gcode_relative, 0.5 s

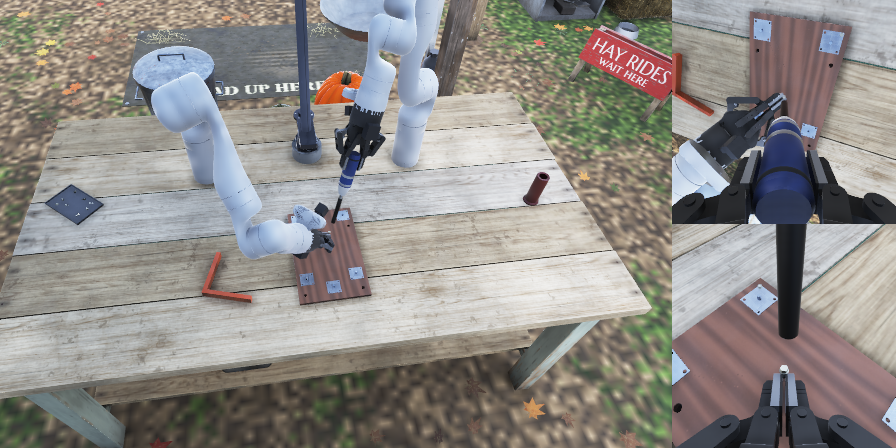R 414 2 831, -50 50 -71, 71 71 0, 2. L 339 82 1040, 27 -27 -93, -13 94 -31, 34. Camera 1171 -114 1844, -61 12 -78, 15 99 3

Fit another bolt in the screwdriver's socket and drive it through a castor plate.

T1 G91 G1 X0.0 Y0.0 Z0.0 A0.0 B0.0 C0.0 S0.0
T2 G91 G1 X2.7 Y-4.2 Z-12.9 A0.0 B0.0 C0.0 S0.5
